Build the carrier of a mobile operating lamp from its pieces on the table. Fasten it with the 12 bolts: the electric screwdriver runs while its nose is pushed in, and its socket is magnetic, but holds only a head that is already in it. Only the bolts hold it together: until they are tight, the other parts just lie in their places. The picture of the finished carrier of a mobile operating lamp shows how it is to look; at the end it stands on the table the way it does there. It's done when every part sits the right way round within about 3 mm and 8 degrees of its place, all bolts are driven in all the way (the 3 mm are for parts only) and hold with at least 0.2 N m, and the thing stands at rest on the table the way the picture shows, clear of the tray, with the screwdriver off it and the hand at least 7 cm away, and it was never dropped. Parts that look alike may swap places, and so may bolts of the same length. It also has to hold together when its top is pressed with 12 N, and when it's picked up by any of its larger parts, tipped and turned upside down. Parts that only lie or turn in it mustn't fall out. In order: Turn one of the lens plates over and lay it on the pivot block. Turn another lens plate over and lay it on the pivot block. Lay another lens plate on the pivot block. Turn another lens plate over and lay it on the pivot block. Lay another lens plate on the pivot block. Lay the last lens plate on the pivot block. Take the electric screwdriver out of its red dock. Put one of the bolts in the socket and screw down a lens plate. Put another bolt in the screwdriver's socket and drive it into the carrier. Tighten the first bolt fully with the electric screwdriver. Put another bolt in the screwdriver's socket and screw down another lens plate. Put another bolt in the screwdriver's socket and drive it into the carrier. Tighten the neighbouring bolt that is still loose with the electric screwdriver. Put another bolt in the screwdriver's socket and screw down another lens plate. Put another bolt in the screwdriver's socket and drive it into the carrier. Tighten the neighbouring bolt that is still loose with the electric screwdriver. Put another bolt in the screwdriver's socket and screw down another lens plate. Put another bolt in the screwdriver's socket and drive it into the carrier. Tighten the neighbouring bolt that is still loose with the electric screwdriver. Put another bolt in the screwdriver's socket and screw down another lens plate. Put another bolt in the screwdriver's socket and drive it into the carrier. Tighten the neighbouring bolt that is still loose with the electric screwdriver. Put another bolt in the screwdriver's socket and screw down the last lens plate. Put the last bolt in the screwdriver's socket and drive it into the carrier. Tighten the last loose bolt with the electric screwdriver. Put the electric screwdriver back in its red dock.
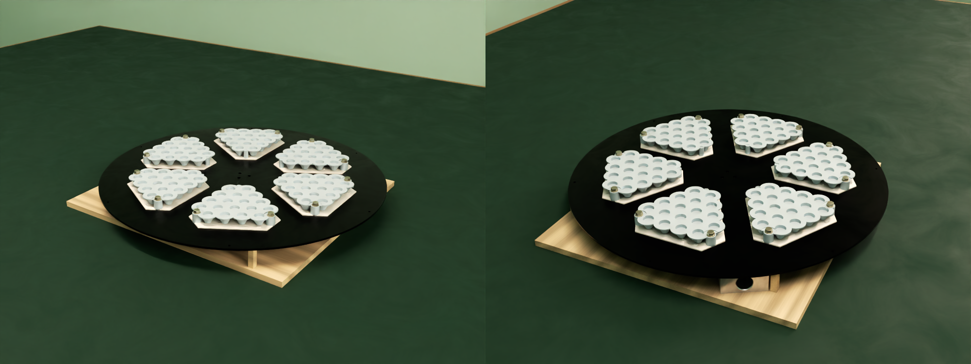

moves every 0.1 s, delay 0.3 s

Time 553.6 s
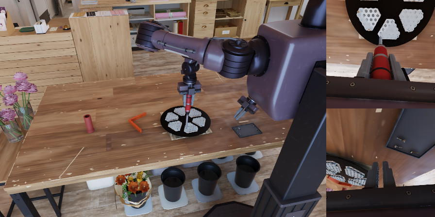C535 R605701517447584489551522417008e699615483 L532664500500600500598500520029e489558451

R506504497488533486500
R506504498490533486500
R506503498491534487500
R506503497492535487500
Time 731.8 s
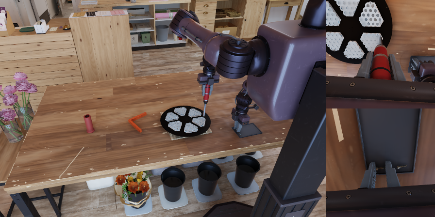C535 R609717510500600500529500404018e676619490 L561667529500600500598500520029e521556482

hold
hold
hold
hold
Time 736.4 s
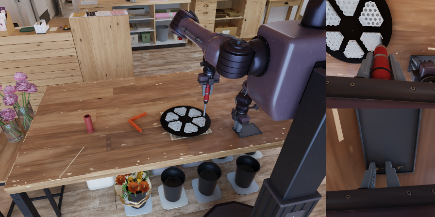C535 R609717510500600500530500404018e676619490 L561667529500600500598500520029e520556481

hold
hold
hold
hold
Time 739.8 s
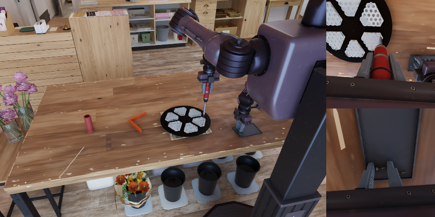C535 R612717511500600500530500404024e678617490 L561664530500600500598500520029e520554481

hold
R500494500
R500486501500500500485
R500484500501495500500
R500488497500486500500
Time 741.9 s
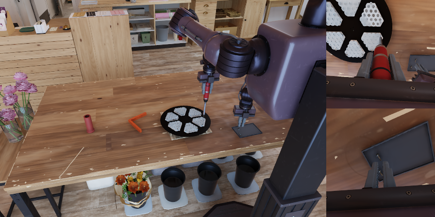C535 R612708509500600500600500499008e679607499 L561664530500600500598500520029e520554481

R500498498500490501500
R500499498500496500500
hold
hold
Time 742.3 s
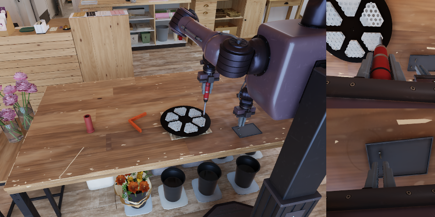C535 R612707509500600500596500528008e678604500 L561664530500600500598500520029e520554481

hold
hold
hold
hold
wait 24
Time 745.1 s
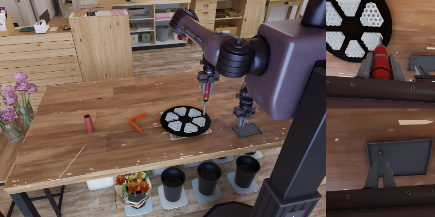C535 R612707508500600500596500530008e678604501 L561664530500600500598500520029e520554481

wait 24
R501501500
R501506500 L500501498
R500511500 L500504497
R500512501 L499504498
R500512501 L499503499
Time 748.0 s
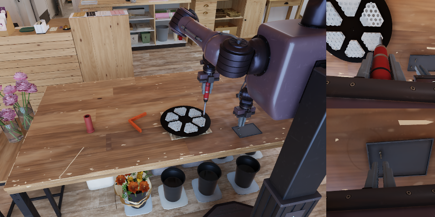C535 R612707509500600500596500530008e678604501 L561664530500600500598500520029e520554481

R500510500 L500502499
R500508499 L501501499
R500506499 L501500499
R500505499 L500501499
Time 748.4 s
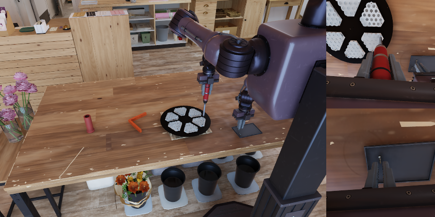C535 R612712509500600500596500529008e676606500 L560666529500600500598500520029e520555481

R500504499 L500501499
R500503499
R500502499
R500501499
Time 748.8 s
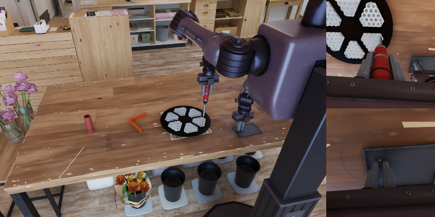C535 R612716509500600500596500529008e675608499 L560667530500600500598500520029e520556482

R500501499500500500492
hold
hold
hold
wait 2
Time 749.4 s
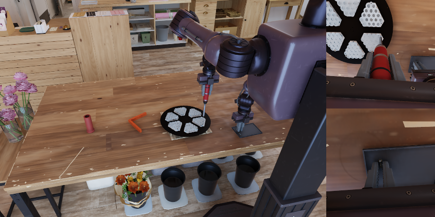C535 R612717509500600500596500530008e675608499 L560667530500600500598500520029e521556482

hold
hold
hold
hold
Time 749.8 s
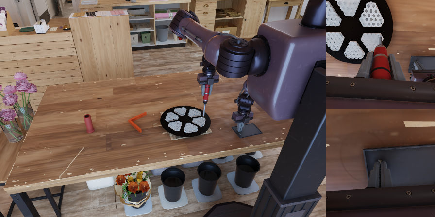C535 R611717509500600500595500530001e675608499 L560667530500600500598500520029e521556482

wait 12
L500499499
L500497499
L501496499
hold
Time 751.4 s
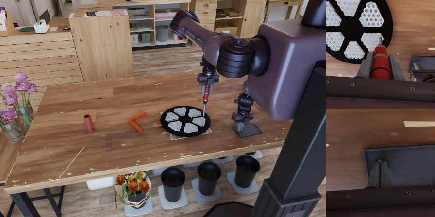C535 R611717509500600500595500530002e675608499 L560667530500600500598500520029e521556482

L501498498
L501499498
L501500498
L500501498
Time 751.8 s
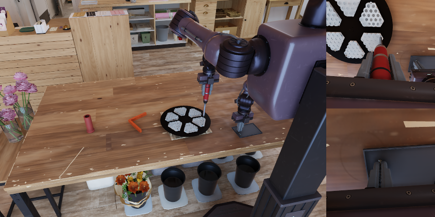C535 R611717509500600500595500530002e675608499 L560666529500600500598500520029e520555481

L500501499
L500501499
hold
L500501499
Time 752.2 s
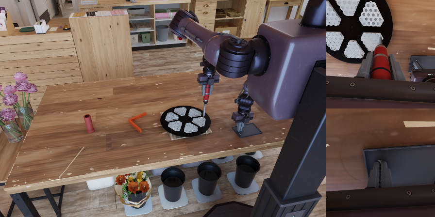C535 R611717509500600500595500530002e675608499 L561667529500600500598500520029e520556481

hold
hold
hold
hold
hold
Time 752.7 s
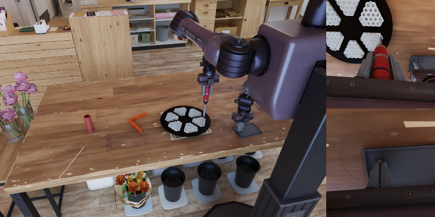C535 R611717509500600500595500530002e675608499 L561667529500600500598500520029e520556482

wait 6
L500500499
L501498499
L501497499
hold
hold
hold
L500499499
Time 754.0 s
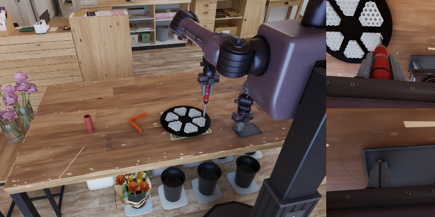C535 R611717509500600500595500530002e675608499 L561666529500600500598500520029e520556482

L500500499
L500501499
L500501500
L500501499
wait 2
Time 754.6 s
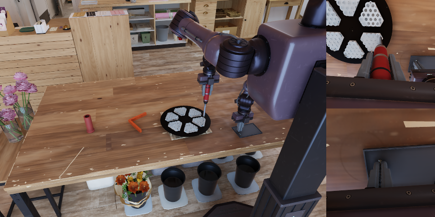C535 R611717509500600500595500530002e675608499 L561667529500600500598500520029e520556482

hold
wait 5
L500501499
hold
hold
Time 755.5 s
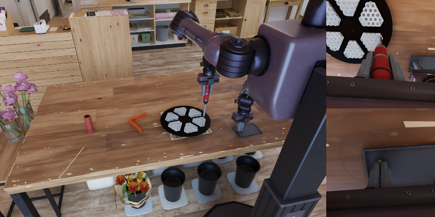C535 R611717509500600500595500530002e675608499 L561667529500600500598500520029e521556482

hold
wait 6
L500500499
L500498499
L500497499
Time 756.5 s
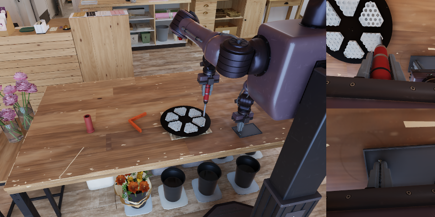C535 R611717509500600500595500530002e675608499 L561667529500600500598500520029e521556482

hold
L500498499
L500500499
hold
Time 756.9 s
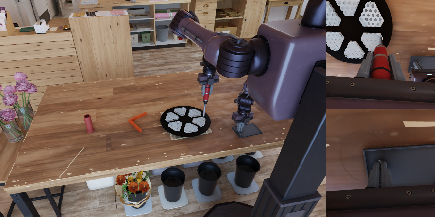C535 R611717509500600500595500530002e675608499 L561666530500600500598500520029e520556482

L500500499
L500500499
L500501499
hold
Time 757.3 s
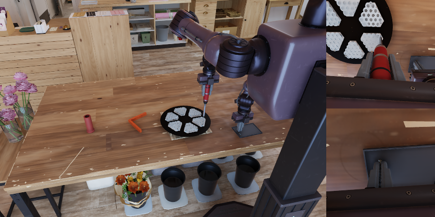C535 R611717509500600500595500530002e675608499 L561667530500600500598500520029e520556482

hold
L501499498
hold
hold
hold
